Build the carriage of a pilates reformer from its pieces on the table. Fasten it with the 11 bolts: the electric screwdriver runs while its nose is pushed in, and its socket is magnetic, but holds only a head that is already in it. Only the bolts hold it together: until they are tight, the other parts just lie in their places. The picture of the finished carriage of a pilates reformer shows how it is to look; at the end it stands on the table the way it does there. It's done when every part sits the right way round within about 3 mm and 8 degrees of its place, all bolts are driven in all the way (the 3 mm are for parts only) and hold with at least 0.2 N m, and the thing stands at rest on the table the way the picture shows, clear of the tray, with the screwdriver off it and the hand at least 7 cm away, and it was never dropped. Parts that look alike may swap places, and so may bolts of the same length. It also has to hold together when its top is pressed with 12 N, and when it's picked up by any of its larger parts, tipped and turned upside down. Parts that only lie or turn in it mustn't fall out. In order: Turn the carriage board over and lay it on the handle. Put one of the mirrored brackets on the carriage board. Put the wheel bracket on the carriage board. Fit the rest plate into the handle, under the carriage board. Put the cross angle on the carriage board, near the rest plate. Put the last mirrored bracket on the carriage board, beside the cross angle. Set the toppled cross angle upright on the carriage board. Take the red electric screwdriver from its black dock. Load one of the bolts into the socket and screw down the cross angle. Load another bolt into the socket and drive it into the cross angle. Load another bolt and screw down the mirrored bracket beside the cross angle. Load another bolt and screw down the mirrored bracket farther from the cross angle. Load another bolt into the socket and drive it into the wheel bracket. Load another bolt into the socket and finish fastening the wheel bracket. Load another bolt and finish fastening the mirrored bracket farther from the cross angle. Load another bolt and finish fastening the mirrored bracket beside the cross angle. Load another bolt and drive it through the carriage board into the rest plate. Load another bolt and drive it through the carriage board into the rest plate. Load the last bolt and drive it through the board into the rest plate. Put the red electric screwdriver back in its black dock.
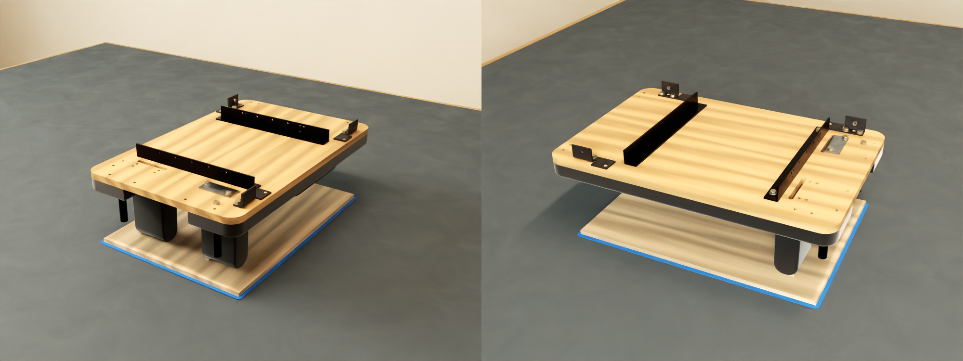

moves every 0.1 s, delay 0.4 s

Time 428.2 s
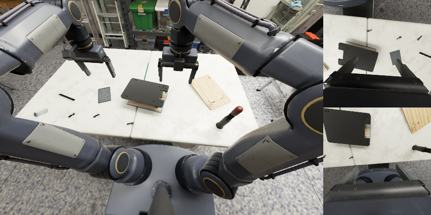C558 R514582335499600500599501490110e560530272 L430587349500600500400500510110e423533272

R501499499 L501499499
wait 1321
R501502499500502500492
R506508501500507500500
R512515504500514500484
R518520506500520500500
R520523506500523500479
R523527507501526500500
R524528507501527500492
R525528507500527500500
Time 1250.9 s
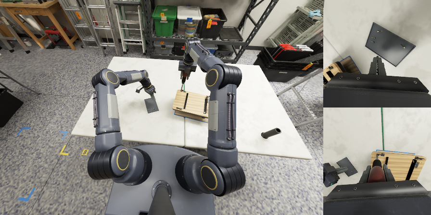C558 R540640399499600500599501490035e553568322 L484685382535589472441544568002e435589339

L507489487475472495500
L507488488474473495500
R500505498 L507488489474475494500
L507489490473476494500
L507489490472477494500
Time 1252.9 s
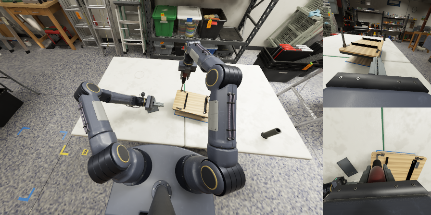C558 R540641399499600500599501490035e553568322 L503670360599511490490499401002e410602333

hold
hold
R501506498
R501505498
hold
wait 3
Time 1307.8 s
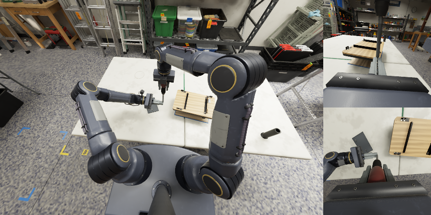C558 R502627362499600500599501489035e541543298 L502666362599511490490500401001e409600332

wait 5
L501499499500500500514
hold
hold
hold
R501500499501500500500
R501499499
R501498499 L499500499
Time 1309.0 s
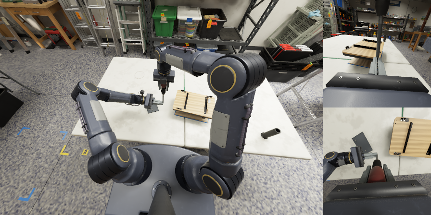C558 R502627362499600500599501489035e541543298 L502666362599511490490500401002e409600332

R504498500 L494499499501501500500
R507498501 L488500499503502501500
R517498503 L486502499509505503500
R527498505 L487503498515508504500
R538498507 L491506497521513506500
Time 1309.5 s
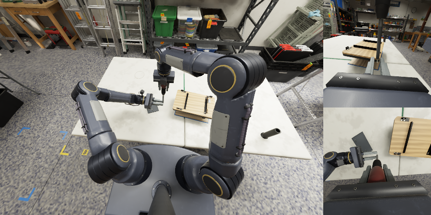C558 R502628362499600500599501489035e541544298 L502666362599510490490500401016e409600332

R545498508 L494509498527516508500
R548497508 L495510498530518508500
R549497508 L495509498530520508500
R549498507 L495509498529521507500
R549500507 L495510498528522505500
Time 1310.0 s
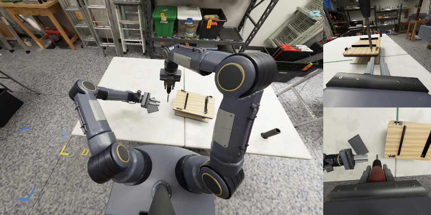C558 R510628364499600500599501489035e547543298 L496667362597517483480515403016e409597331

R549501508 L495510499528523504500
R549501509 L495509500528524504500
R549500508 L495508500527525503500
R548499508 L494509499526525503500
R549498508 L494509499525527502500
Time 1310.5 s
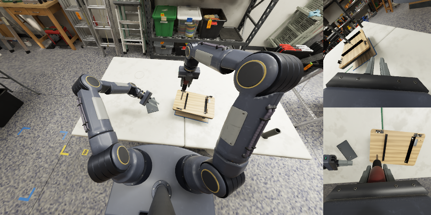C558 R538628369499600500599501489035e558543298 L492673361582545465443558442016e415592333

R548498507 L494508499524528502500
R548497507 L494508500523528501500
R547497506 L494507500522529501500
R547498506 L494508501521530501500
R545500507 L494508502520530501500
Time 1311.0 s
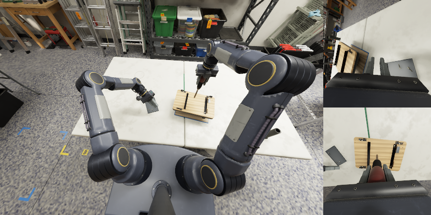C558 R564629374499600500599501489035e568546299 L489679361561568460428569506016e421587335

R540503507 L493508501519531501500
R533506507 L494507501519532501500
R520508505 L494507501518532501500
R511509503 L494508502517533501500e506499500
R503506501 L494508502516533502500
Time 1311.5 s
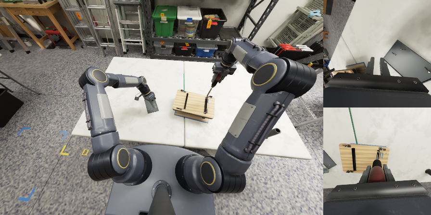C558 R589628379499600500599501489035e576551303 L485683362539585464448553567016e426583335

L494507502515533502503
L494506502514534502500
R500498499 L495507502513534503497
L495506503512534503500
L495505503512533503500
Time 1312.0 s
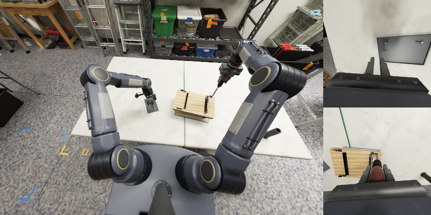C558 R600633381499600500599501489035e580557306 L482687364518595476499525597016e430580335

L495504502510528503500
L496504501508522503500
R499498499 L498502501505513502500
L499500500
hold
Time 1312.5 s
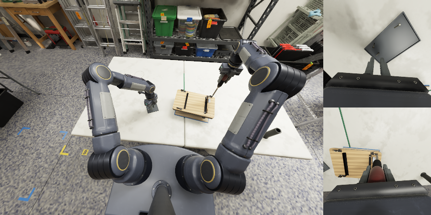C558 R600632382499600501599501489035e580557307 L480691366503600493557504582013e433577335

hold
hold
hold
hold
hold
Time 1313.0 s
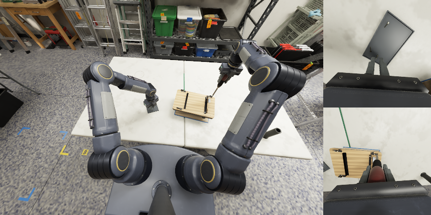C558 R600632382499600501599501489035e580557307 L479692366500600500573500568013e435576334

hold
hold
hold
hold
hold
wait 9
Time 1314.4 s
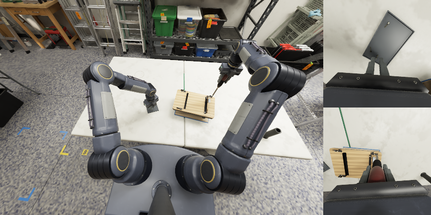C558 R600632382499600501599501489035e580557307 L479692366500600500573500569013e435576334

hold
hold
hold
hold
hold
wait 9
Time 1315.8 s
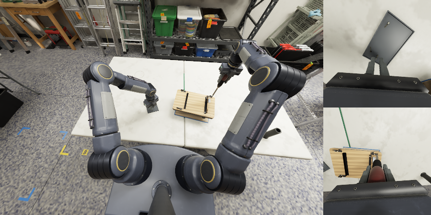C558 R600632382499600501599501489035e580557307 L479692366500600500573500569013e435576334

hold
hold
hold
hold
hold
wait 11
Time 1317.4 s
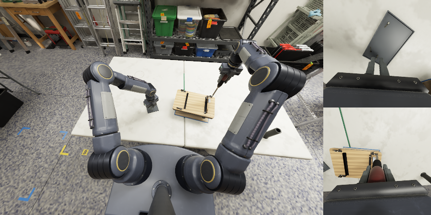C558 R600632382499600501599501489035e580557307 L479692366500600500573500569013e435576334

hold
hold
hold
hold
hold
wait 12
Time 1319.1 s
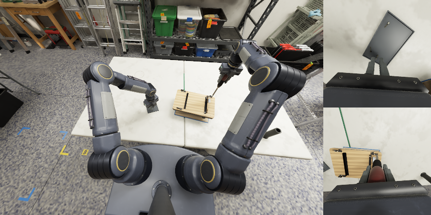C558 R600632382499600501599501489035e580557307 L479692366500600500573500569013e435576334

hold
hold
hold
hold
hold
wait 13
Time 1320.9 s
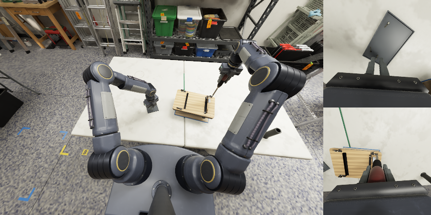C558 R600632382499600501599501489035e580557307 L479692366500600500573500569013e435576334

hold
hold
hold
hold
hold
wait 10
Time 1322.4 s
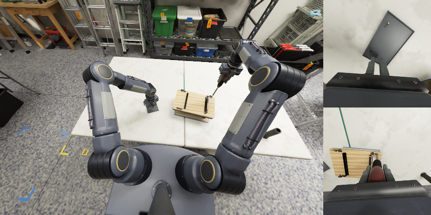C558 R600632382499600501599501489035e580557307 L479692366500600500573500569013e435576334

hold
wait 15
R499499497 L499501499500503500500
R498501495 L499504499500508500500
R499502495 L499507498500512500500
R499503496 L499508499500515499500
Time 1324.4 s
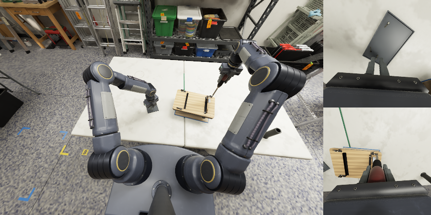C558 R600632382499600501599501489035e580557307 L479692366500600500573500569013e435576334

R500503498 L500509499500514500500
R500502499 L500508500500511500500
R500501499 L500506500500507500500
L499504499
R499500499 L499502499
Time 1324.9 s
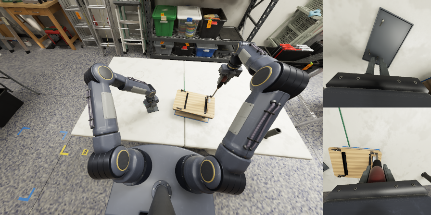C558 R599634380499600501599501489035e580556306 L478695366500600500584500554013e434579335

R499500499
R499501499
R499502499
hold
L500500499501500500487
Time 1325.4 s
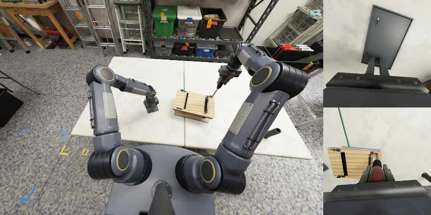C558 R600635380499600501599501489035e580556306 L479698366500600500589500546013e434582337

hold
R500501499 L500499499500500500500
hold
hold
hold
